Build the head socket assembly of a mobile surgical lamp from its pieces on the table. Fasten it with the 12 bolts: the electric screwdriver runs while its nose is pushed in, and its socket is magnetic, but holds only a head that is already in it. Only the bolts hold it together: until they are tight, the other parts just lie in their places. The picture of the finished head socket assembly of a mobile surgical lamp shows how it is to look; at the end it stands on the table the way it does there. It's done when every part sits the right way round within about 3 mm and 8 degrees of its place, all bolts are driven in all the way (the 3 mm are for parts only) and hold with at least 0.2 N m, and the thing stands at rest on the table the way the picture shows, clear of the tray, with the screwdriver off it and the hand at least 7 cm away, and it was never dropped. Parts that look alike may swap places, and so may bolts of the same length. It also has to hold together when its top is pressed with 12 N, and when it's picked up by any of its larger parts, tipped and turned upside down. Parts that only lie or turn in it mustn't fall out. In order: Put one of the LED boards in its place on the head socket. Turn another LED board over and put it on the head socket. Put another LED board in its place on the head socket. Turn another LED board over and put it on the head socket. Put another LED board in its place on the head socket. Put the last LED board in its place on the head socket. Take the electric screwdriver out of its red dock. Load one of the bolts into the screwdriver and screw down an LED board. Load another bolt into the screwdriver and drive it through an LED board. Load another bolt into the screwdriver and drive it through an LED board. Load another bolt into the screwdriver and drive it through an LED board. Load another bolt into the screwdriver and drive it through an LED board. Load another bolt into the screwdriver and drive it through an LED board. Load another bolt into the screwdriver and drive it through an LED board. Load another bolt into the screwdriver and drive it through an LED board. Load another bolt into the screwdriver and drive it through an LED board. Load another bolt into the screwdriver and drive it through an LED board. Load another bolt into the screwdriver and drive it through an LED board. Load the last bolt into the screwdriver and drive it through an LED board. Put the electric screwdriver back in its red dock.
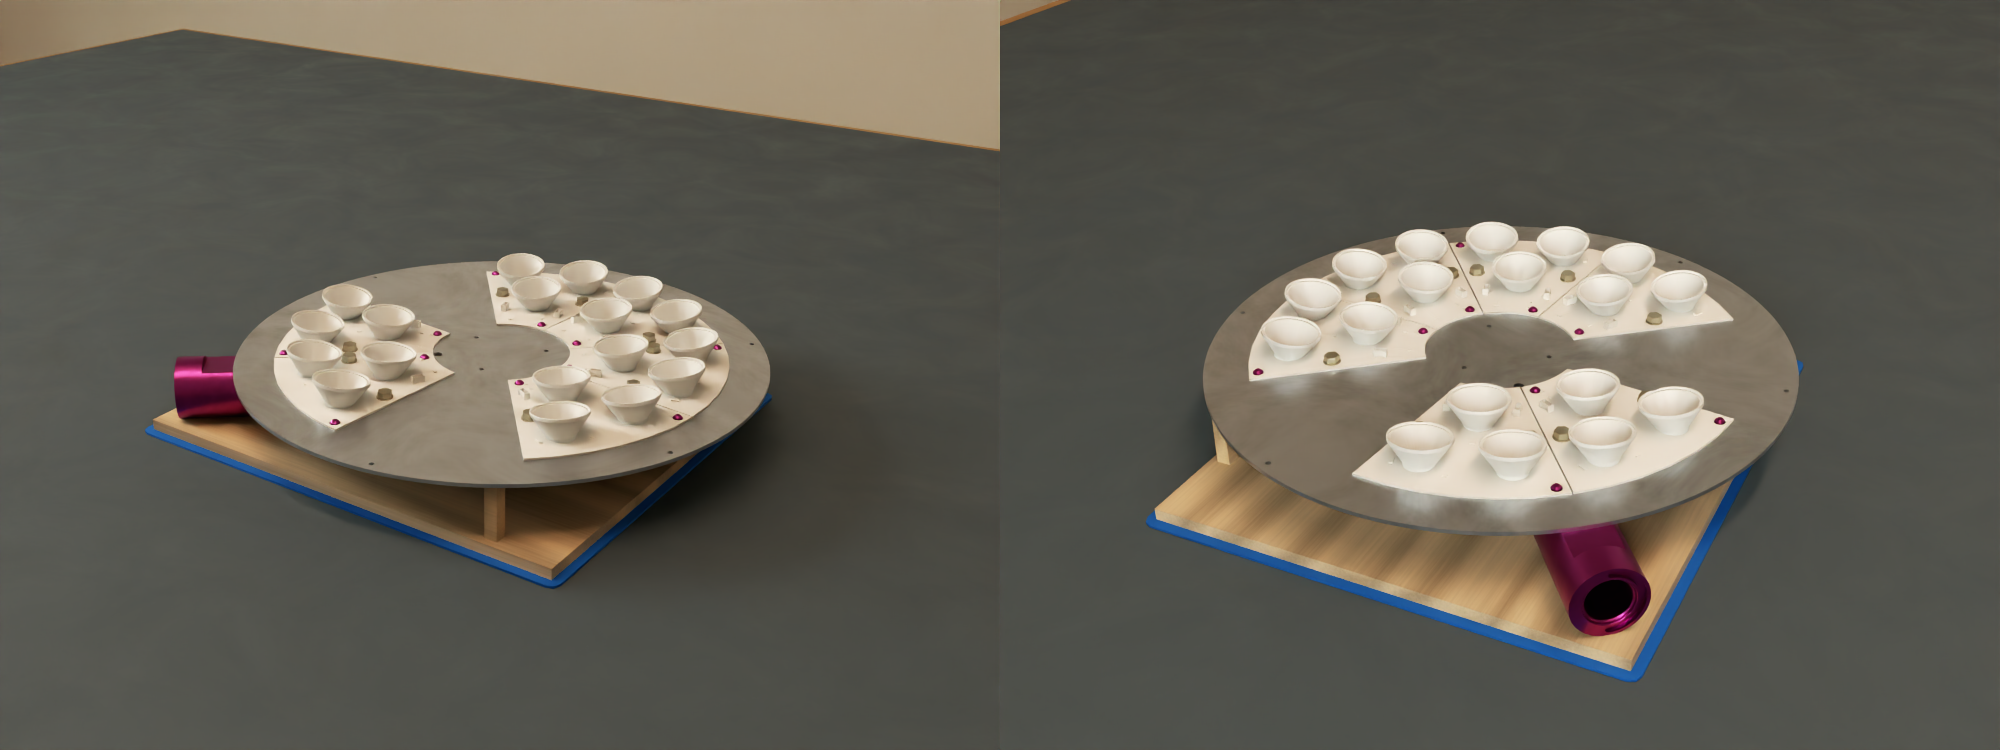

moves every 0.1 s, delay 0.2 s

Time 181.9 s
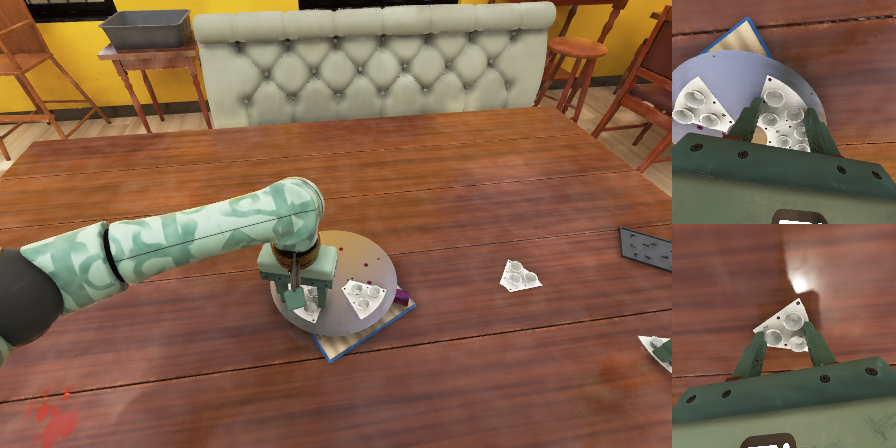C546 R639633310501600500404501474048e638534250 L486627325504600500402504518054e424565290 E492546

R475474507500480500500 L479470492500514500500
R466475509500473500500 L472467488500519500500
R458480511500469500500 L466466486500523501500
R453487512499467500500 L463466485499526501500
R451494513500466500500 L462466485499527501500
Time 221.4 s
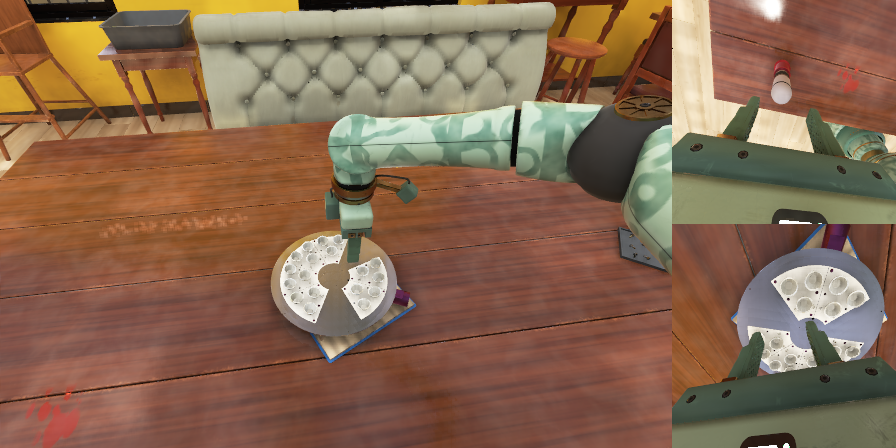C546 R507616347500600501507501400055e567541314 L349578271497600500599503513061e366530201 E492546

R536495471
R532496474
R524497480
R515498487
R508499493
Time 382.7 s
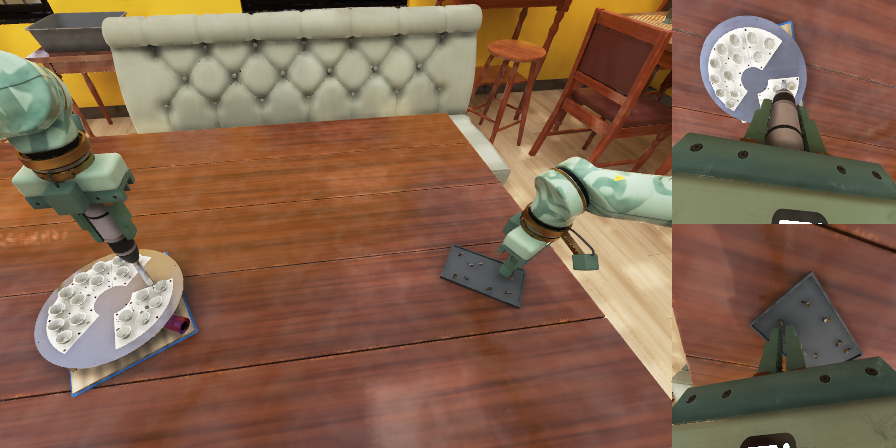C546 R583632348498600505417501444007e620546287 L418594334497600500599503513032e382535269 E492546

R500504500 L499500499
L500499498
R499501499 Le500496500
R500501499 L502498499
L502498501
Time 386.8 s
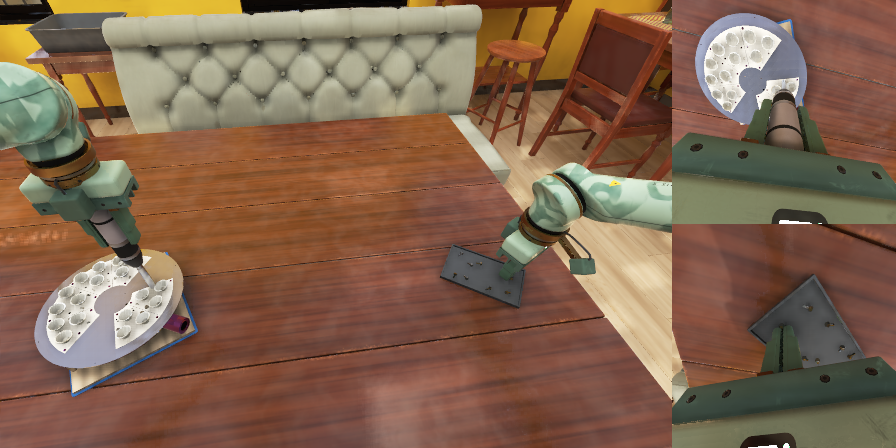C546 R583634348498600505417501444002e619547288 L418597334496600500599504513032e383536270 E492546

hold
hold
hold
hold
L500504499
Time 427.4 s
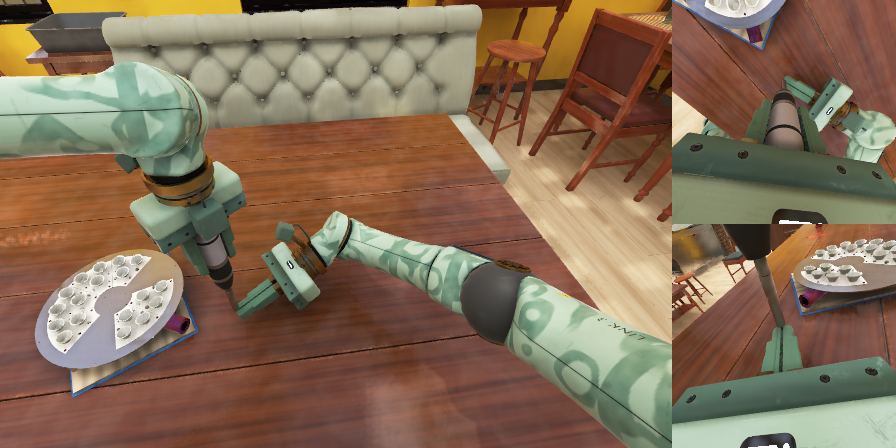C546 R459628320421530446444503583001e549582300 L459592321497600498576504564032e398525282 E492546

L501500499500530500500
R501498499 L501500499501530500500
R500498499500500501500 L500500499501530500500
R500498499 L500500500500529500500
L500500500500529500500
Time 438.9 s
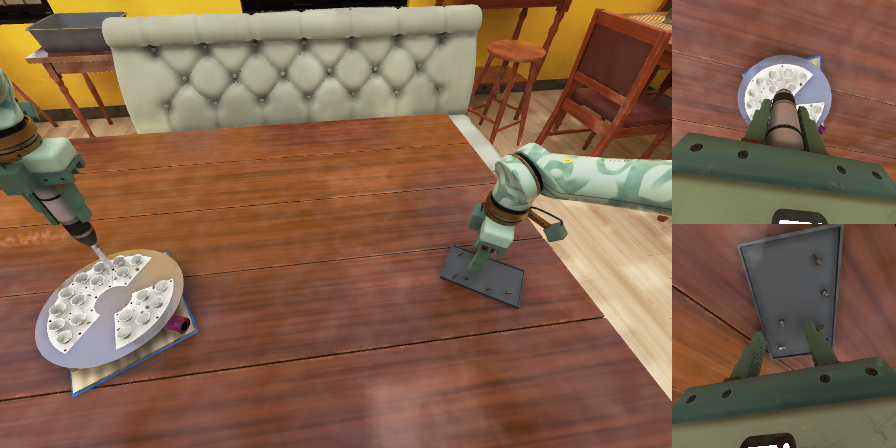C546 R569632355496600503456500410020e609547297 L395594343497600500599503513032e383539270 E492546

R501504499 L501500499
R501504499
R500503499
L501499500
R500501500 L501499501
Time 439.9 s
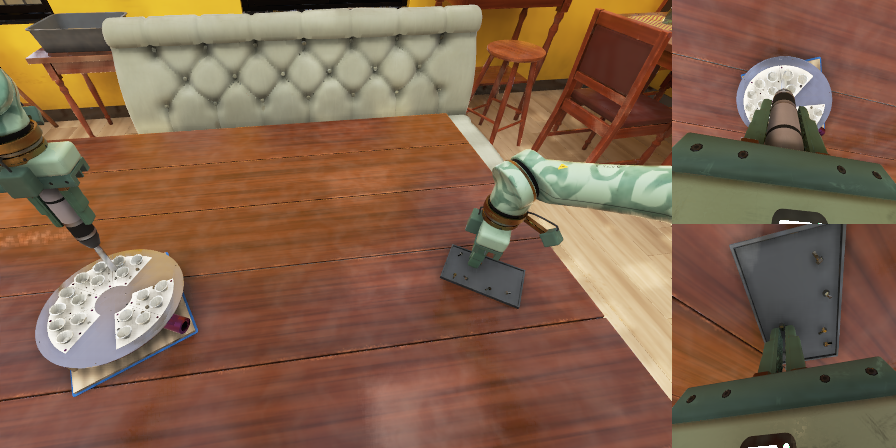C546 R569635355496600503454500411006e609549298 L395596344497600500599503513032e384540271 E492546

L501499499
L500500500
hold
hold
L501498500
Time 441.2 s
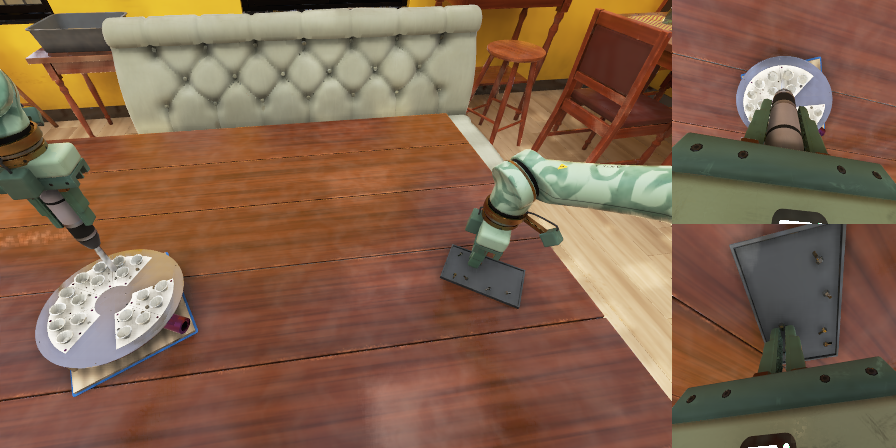C546 R569635355496600503454501411006e609549298 L396596343497600500599503513032e384540271 E492546

hold
L500499499
L500500499
R500500499500500500492 L500501499
L500502500
L500503500
L499504500
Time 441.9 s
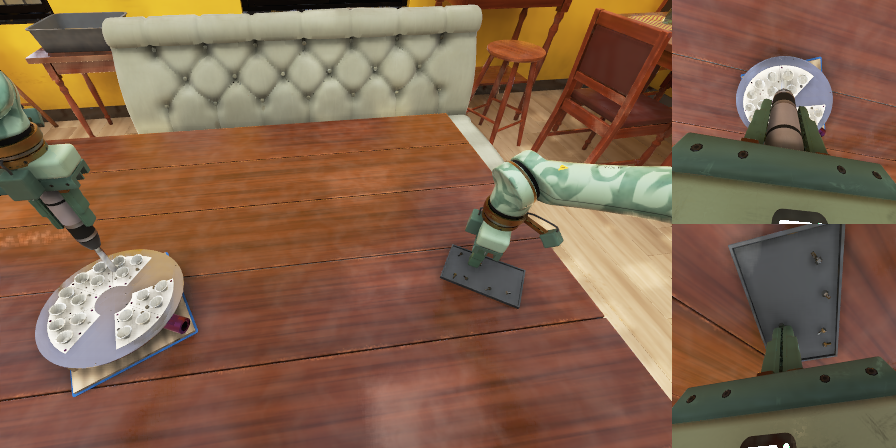C546 R569635355496600503454501411001e609549297 L395596343497600500599503513032e384540271 E492546

L499504499
L500504499
hold
hold
L500503500
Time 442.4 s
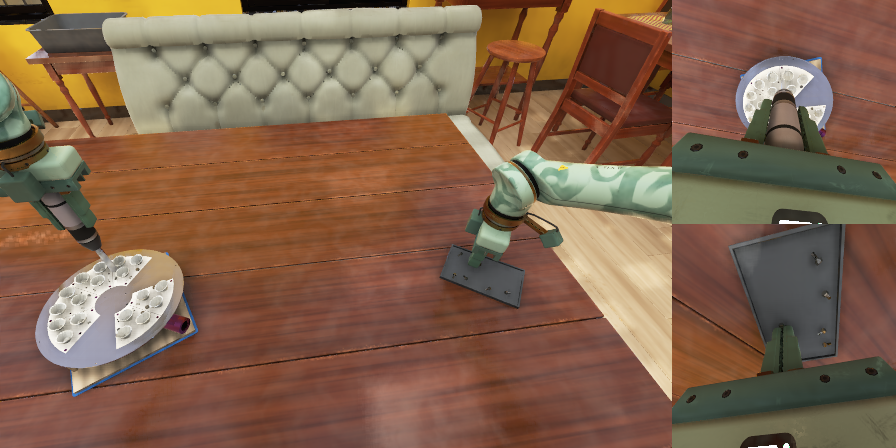C546 R569635355496600503454501411002e609549298 L395597344497600501599503513032e383541271 E492546

hold
L499504500
hold
L500503499
L500503499
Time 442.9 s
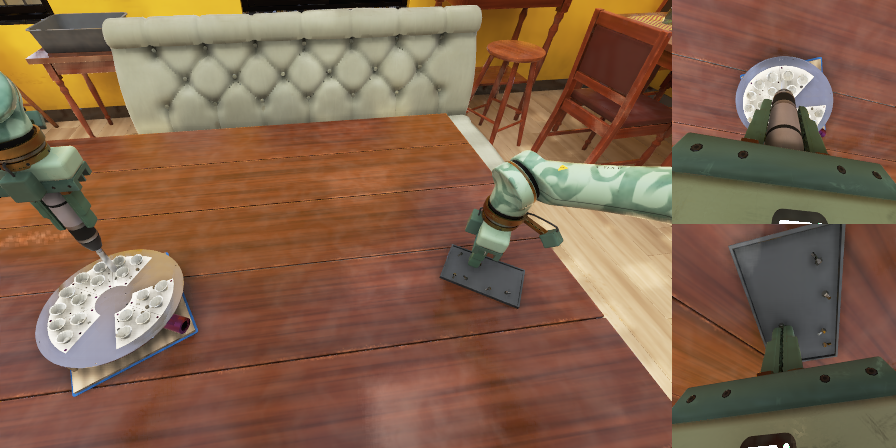C546 R569635355496600503454501411002e609549298 L395597344497600500599503513032e384541271 E492546

hold
hold
hold
hold
hold
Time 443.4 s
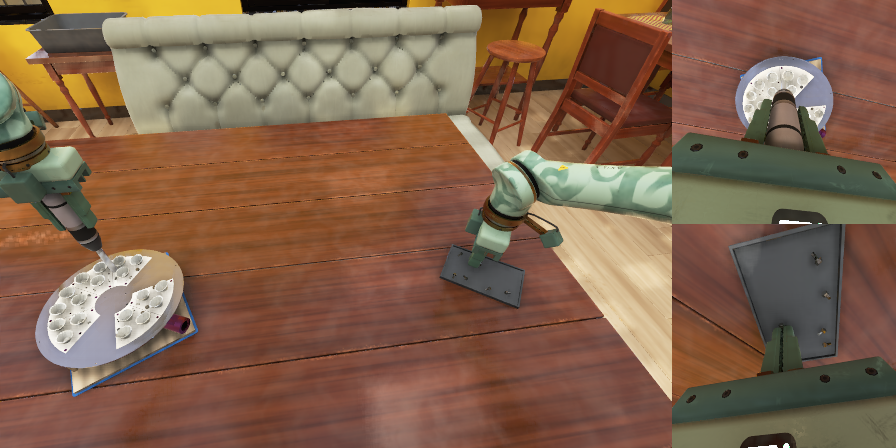C546 R569635355496600503454501411002e609549298 L395597344496600500599503513032e383541271 E492546

L500504500
hold
hold
hold
L500503499
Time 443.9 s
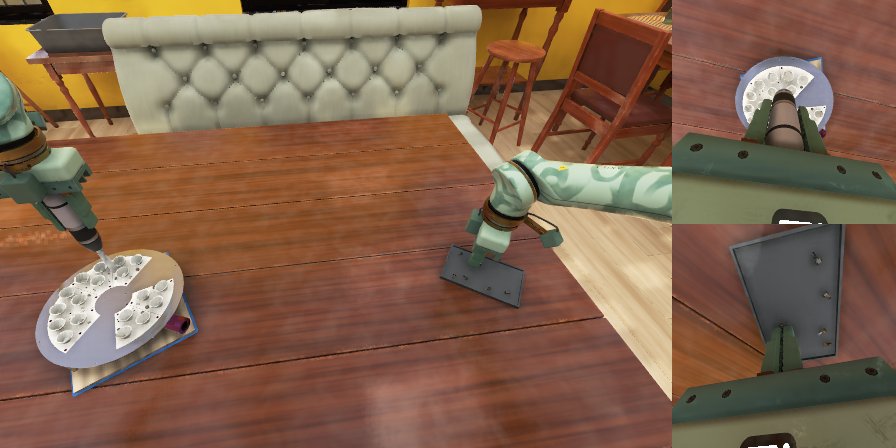C546 R569635355496600503454501411002e609549298 L395598344496600500599504513032e384541271 E492546

hold
hold
hold
hold
L500503500
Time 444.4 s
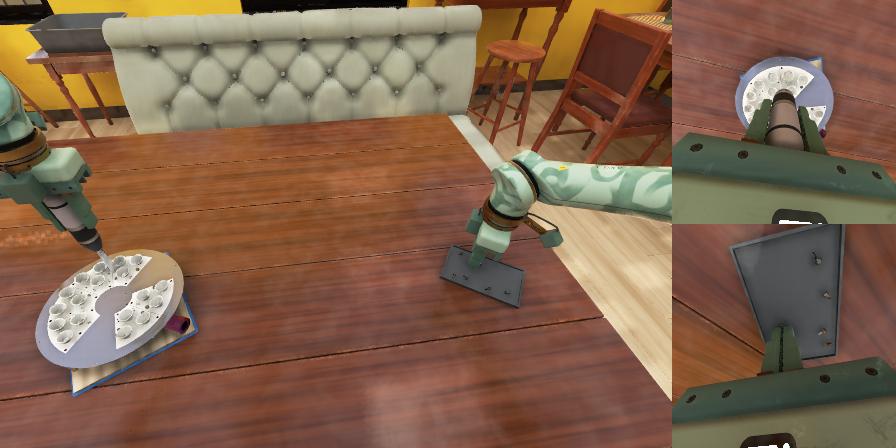C546 R569635355496600503454501411002e609549298 L395598344496600500599504513032e383541271 E492546

hold
hold
hold
hold
hold
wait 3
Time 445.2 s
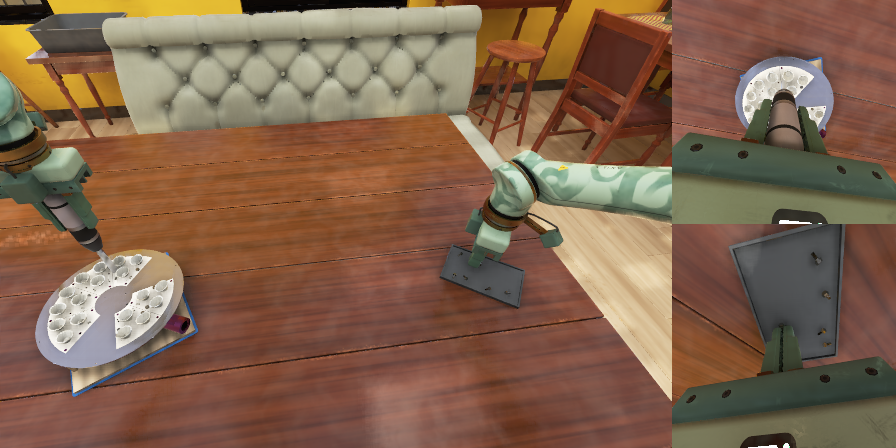C546 R569635355496600503454501411002e609549298 L395598344496600500599504513032e384541271 E492546

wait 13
L500503499
hold
hold
hold
hold
hold
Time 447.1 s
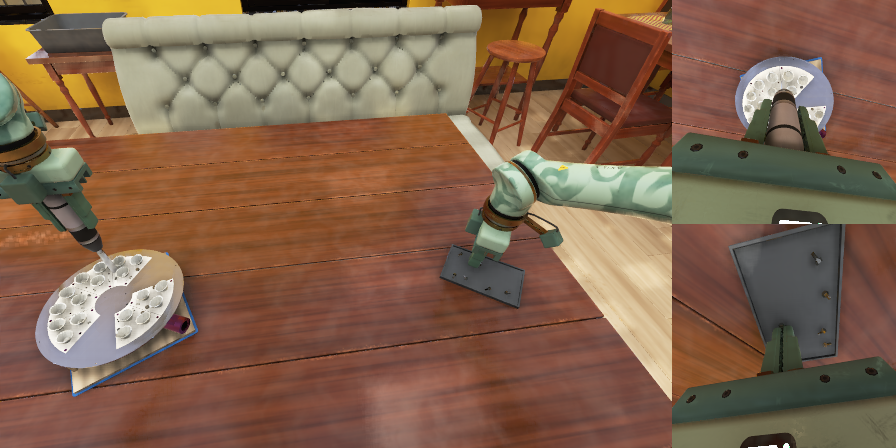C546 R569635355496600503454501411002e609549298 L395598344496600500599504513032e383541271 E492546

hold
hold
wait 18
R499497500
R498492500500498501500 L500501500
R492487498499491503500 L500498499
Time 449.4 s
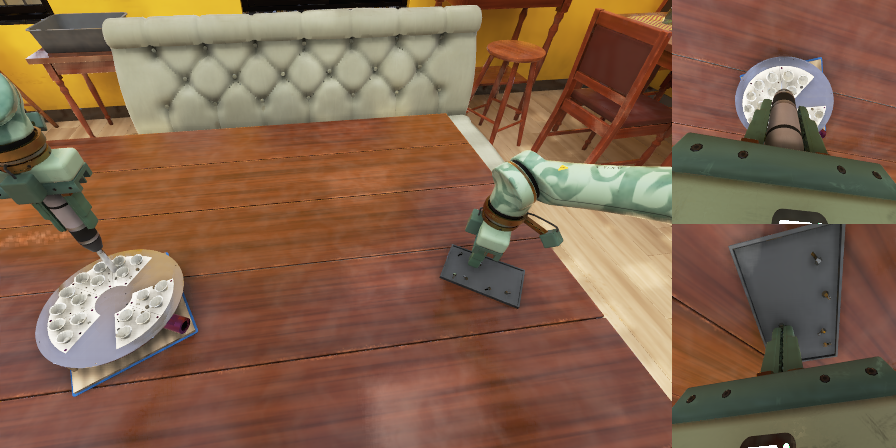C546 R569634355496600503454501411002e609548298 L395598343496600500599504513032e383541271 E492546

R484486495499482505500 L500495499
R473488492499471507500 L502491499500499500500
R463490489499461511500e493496506 L505485498500497500500e500489500
R456493485501454514500 L510480495500494500500
R453497484503451516500 L514479493500491500500
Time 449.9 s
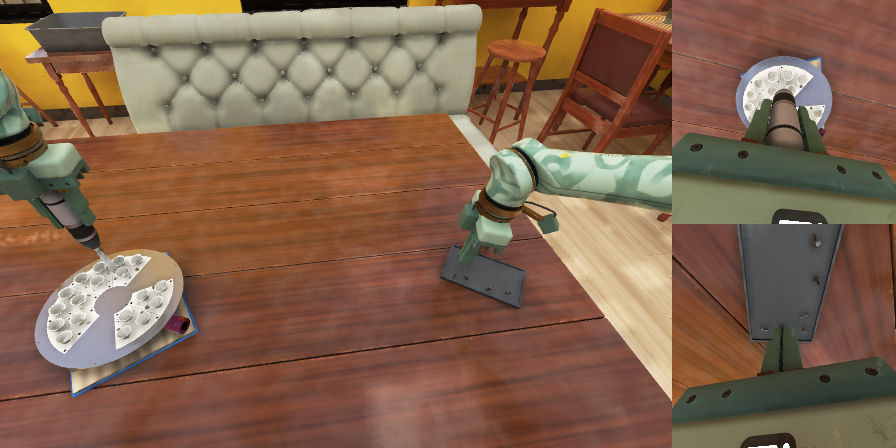C546 R558628351484599497495497400002e608546298 L397594343496600500599504515032e383538270 E492546

R452499485505451518500 L520479492500488500500
R451499485507452519500 L525481491500485500500
R450499484509452521500 L529486489500484500500
R451498484511453523500 L531490488500484499500
R451498485514455524500 L532494488499484499500
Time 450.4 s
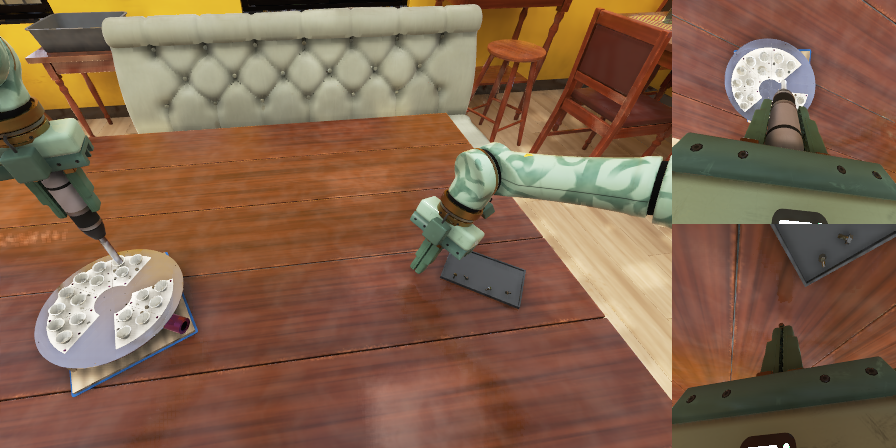C546 R535626342464592483569514429002e602550302 L406585339496600500594504535032e383533269 E492546

R451498485517456526500 L534497488499484500500
R452498485518458527500 L534498488500484500500
R452498485519460528500 L533498487500484500500
R451497484521462530500 L533498487500484500500e508488506
R452497484523465531500e475521500 L533499488500484500500
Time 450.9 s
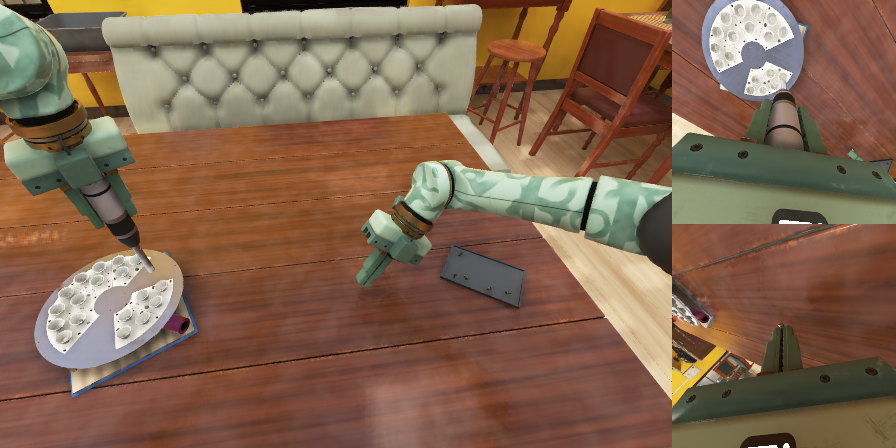C546 R510626333444576468578561509002e591559305 L423583333497600499579504561032e384528271 E492546

R454497485525467532500 L533499488500484499500
R455496486526469532500 L533498487500484499500
R456498485526472532500 L533500486499484500500
R456498487527475533500 L534499488500484500500
R458498487527478533500 L533499488500485500500
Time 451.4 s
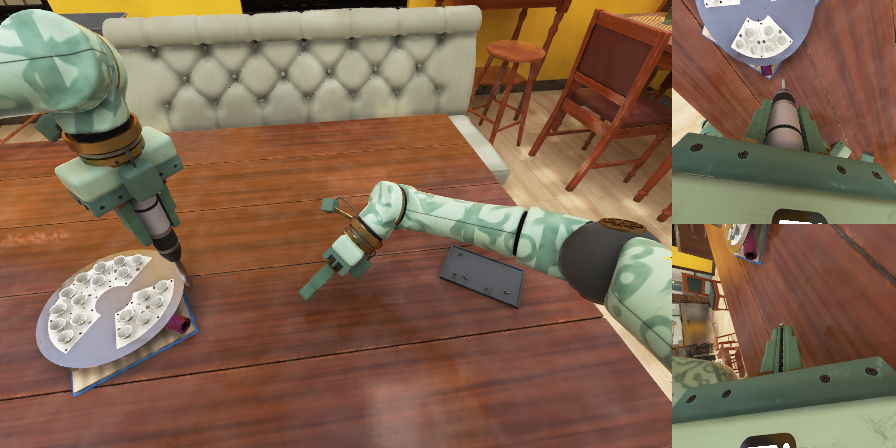C546 R485626327430555456509569572002e576571306 L441584327497600498556503582032e390522275 E492546

R460499487526480532500 L530499488500486500500
R466502489524484528500 L525501490500488499500
R473504491520488523500 L518505492500491499500
R483504495514492516500 L510506496500495500500
R490503497508495509500 L505507498500498500500
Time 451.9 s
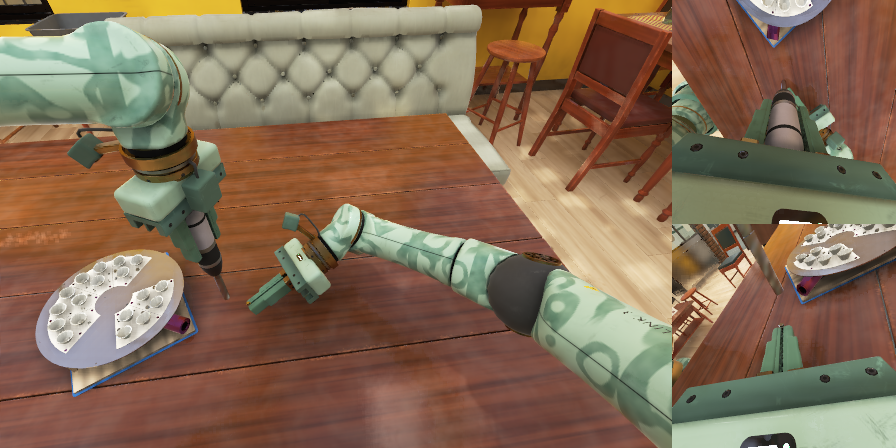C546 R463626321422534448451518585002e557581302 L456585321498600497533504594032e398518280 E492546

R496501498504498504500 L502505499
R499500499 L500503499
hold
L500499499
hold
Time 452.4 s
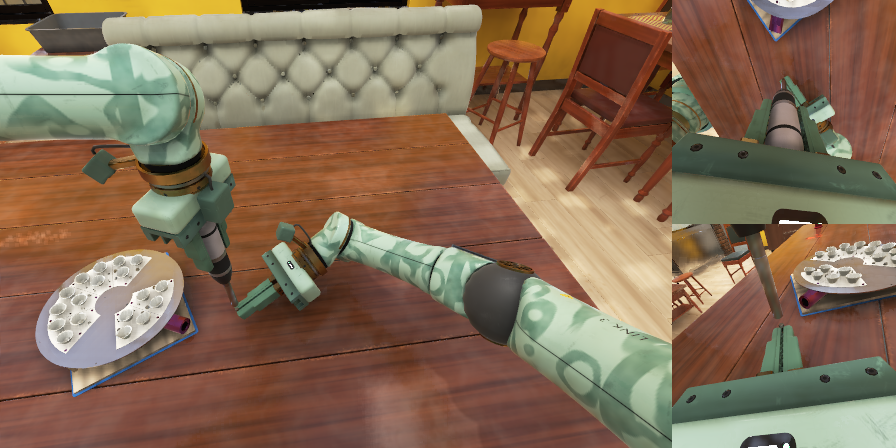C546 R459628320421530446445503583002e550583300 L458589321498600497530504595032e400519281 E492546

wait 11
L500500499
L500504499
L500506499
L500505499
L500503499
L500502499
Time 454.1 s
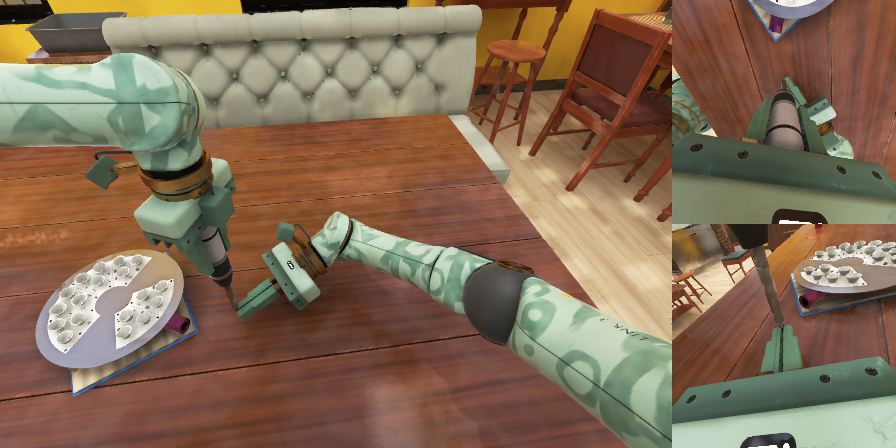C546 R459628320421530446445503583002e550583300 L458590321498600497530504595032e399520281 E492546

L500501500500506500500
L501500500500517500500
L501499500500526500500
L500499499500530500500
L500499499500530500500
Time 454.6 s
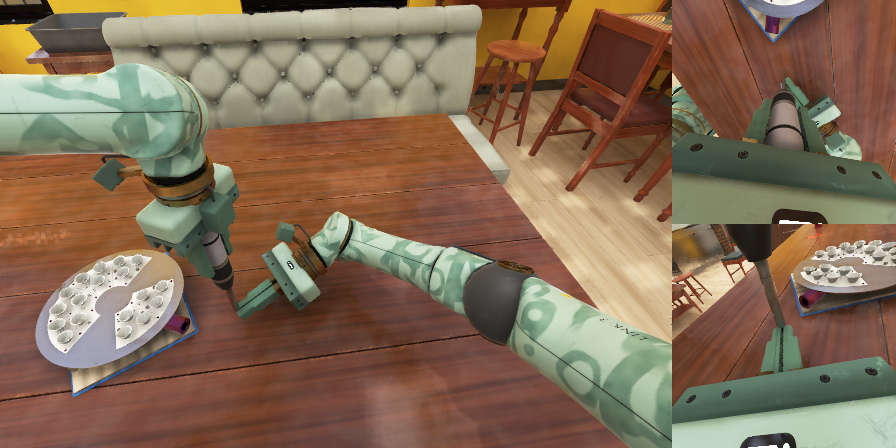C546 R459628320421530447445503583002e550583300 L458592321498600497541504591032e399522282 E492546

L500500499500530500500
L501500500500530500500
L501500500500530500500
L500499500500529500500
L500499499501529500500
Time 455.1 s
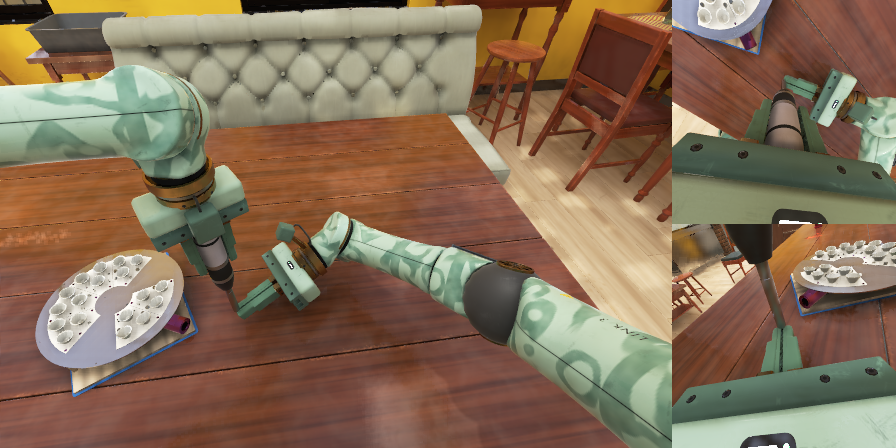C546 R459628320421530447445503583001e550583300 L459592321496600498584504554032e398528282 E492546

L500499499501530500500
L501499500500530500500
L501499500500529500500
L501499500501530500500
L500499500501530499500
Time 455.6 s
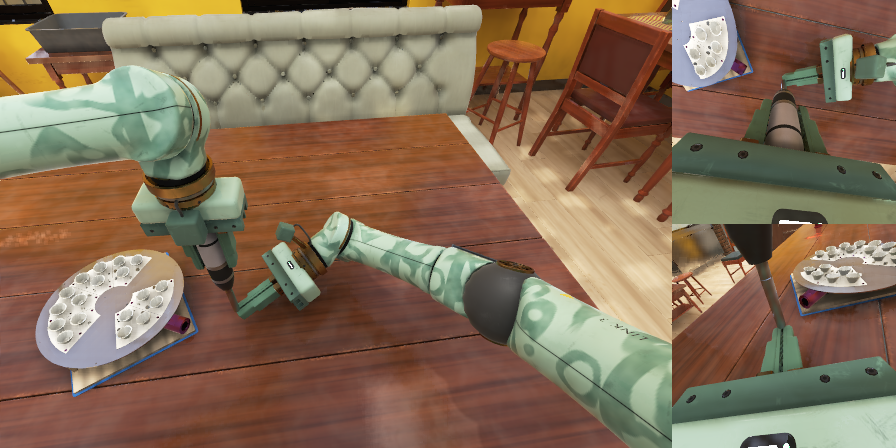C546 R459628320421530447445503583002e550583300 L460593321496600500600504501032e397533283 E492546

L500499500500530499500
L500500500500529500500e499506500
L501499499501529500500
L501499499501530500500
L501499499501530500500
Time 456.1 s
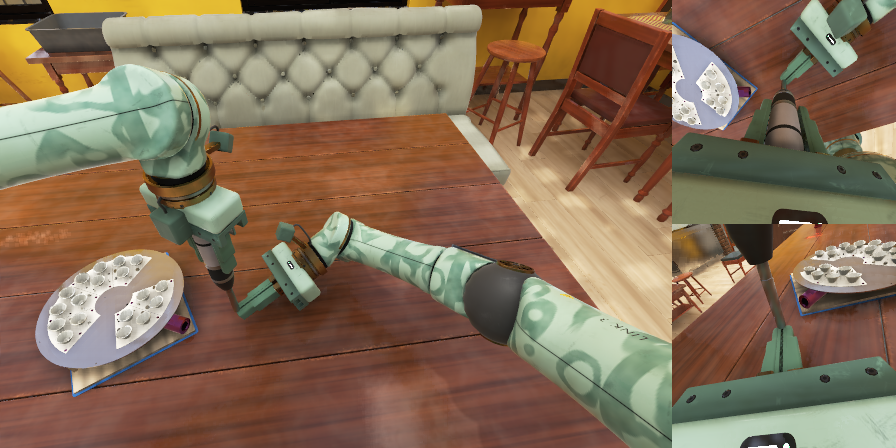C546 R459628320421530447445503583001e550583300 L460592320497600502585503447032e397538283 E492546

L500499500500524499500
L500499500500512499500
hold
L501499499501500500500
hold
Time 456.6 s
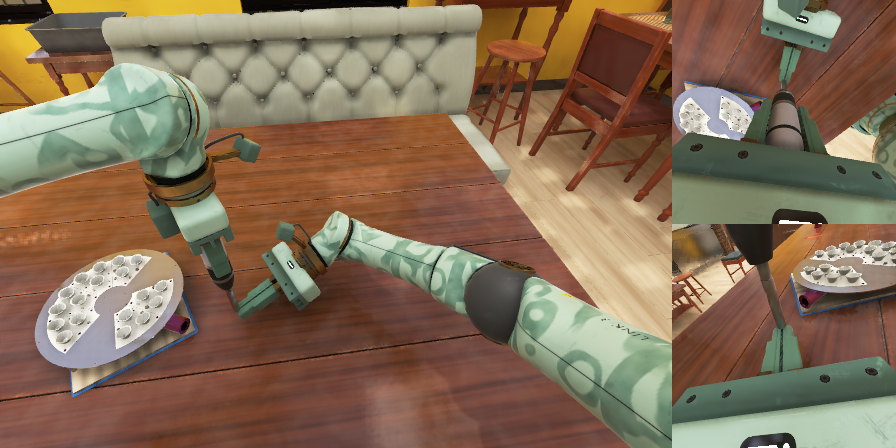C546 R459627320421530447445503583001e550583300 L460592320499600503554503416032e397541283 E492546

hold
hold
hold
hold
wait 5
R500500499500500500519
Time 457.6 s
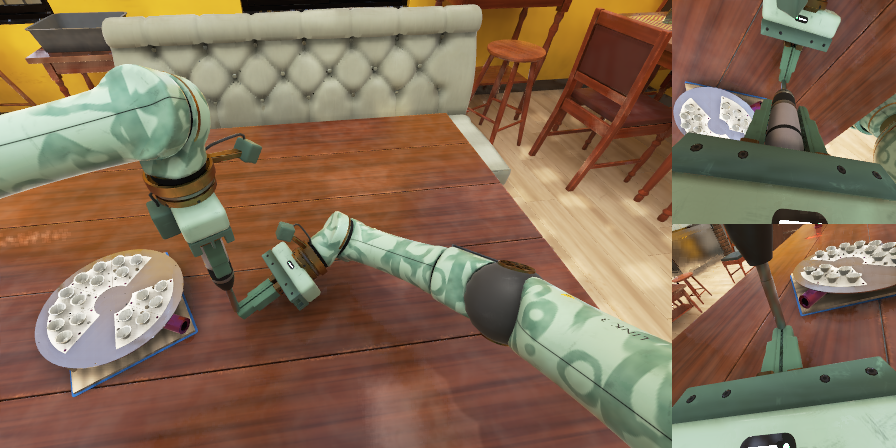C546 R459627320421530446445503583001e550583300 L460592320499600503554503416032e397541283 E492546

hold
hold
R500499500 L500499499
hold
hold
hold
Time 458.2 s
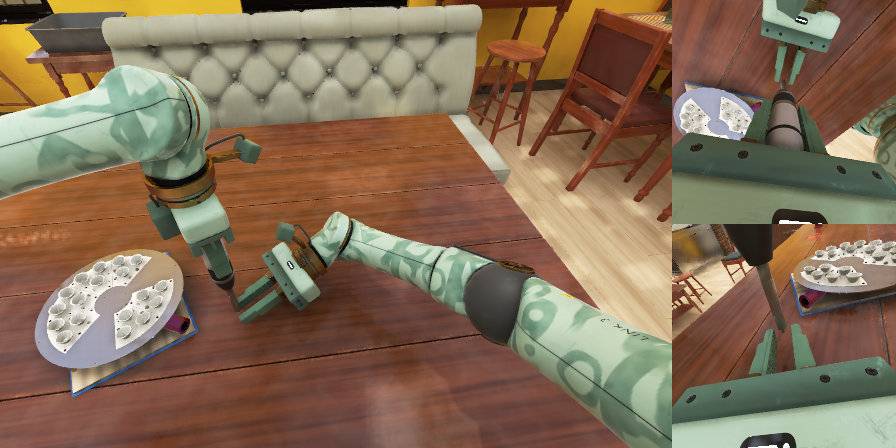C546 R459627320421530446445503583020e550583300 L460593320499600503554503416032e397542283 E492546

hold
hold
hold
hold
hold
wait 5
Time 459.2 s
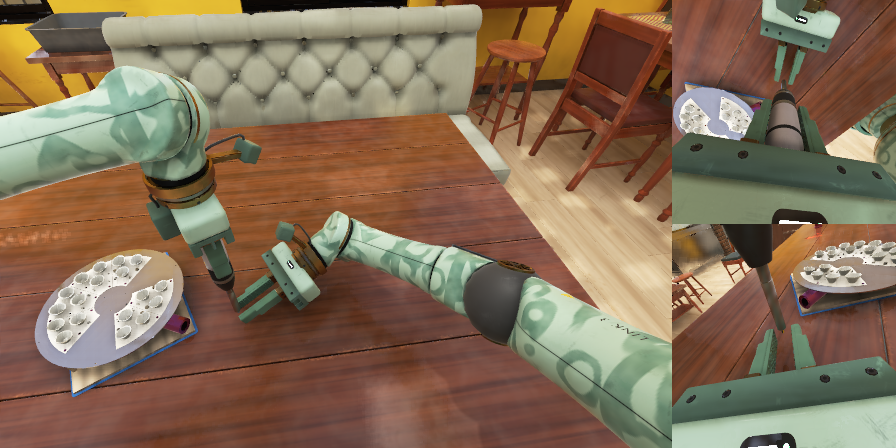C546 R459627320421530446445503583020e550583300 L460593320499600503554503416032e397542283 E492546

hold
hold
hold
hold
hold
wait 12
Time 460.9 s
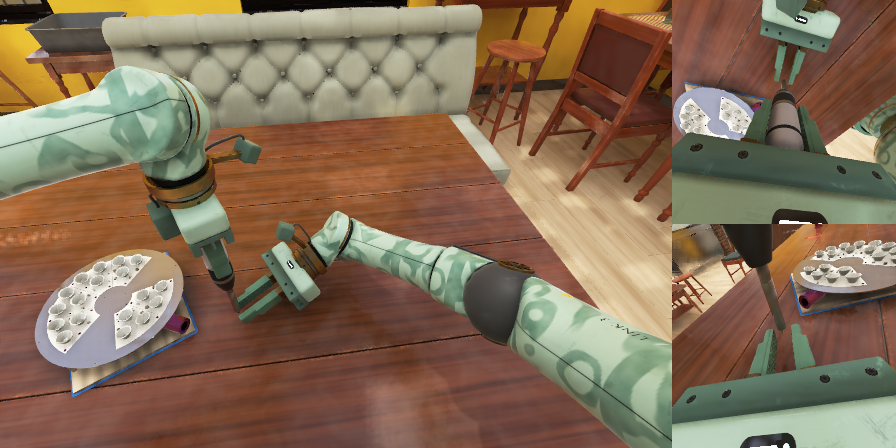C546 R459627320421530446445503583020e550583300 L460593320499600503554503416032e397542283 E492546

hold
hold
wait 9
R502499500 L499497500
R505497502 L497494501500499500500
R511494505497501496500 L489492503500495500500
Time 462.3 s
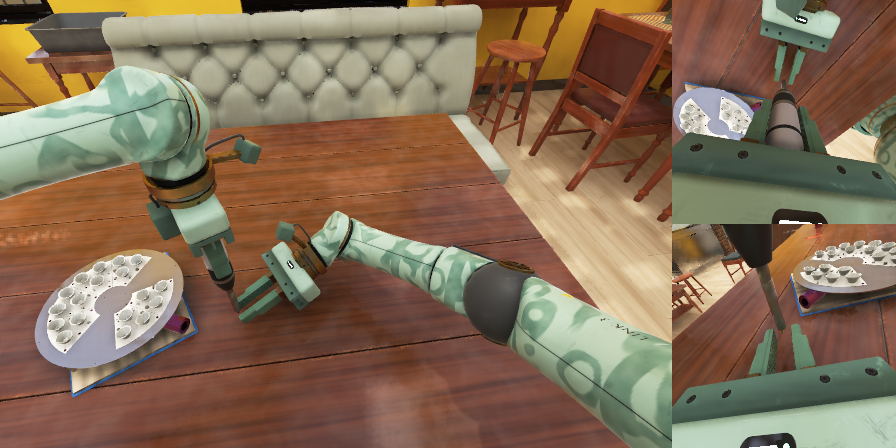C546 R459627320421530446445503583020e550583300 L460593320499600503554503416032e397542283 E492546

R517492508494504491500 L480491505500490500500
R525492510489508484500 L469492509500485500500
R533494512484512477536 L459495512500480500500
R541497514480516472500 L453497514500477500500
R546499515478520468500 L450498515500476501500
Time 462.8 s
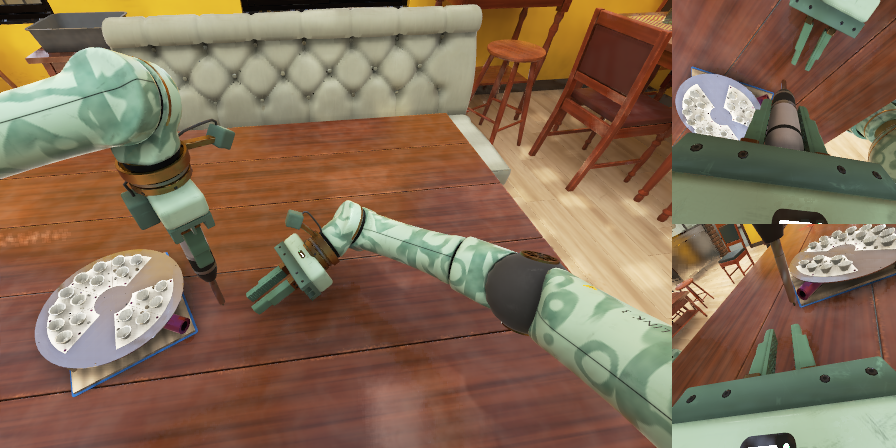C546 R469624324423538449455523586023e563579304 L449589323499600503568503427032e390539277 E492546

R550501516477523466500 L450498515500476501500
R551502516477526466500 L451498515501476501500
R551503517478529466500 L450498516501476501500
R552503518480531467500 L450499516500475500500
R552503518482534469500 L451499516500476500500
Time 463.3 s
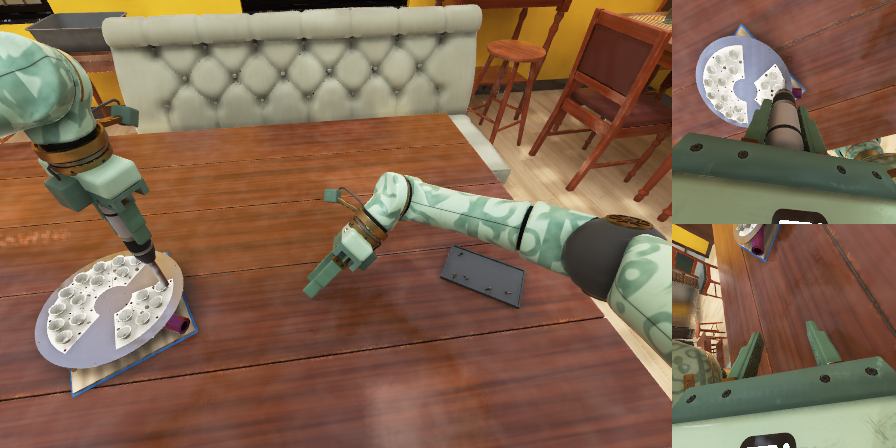C546 R493624331433561458511564576056e579569306 L425589331497600502592503460032e384538271 E492546

R552503517483536470500 L453499515501477501500
R553502517485538471500 L460500513501480501500
R553501518488539472500 L468502510501484501500
R553501519490541473500 L480503507500490501500
R554501519493543475500 L491502504500495500500
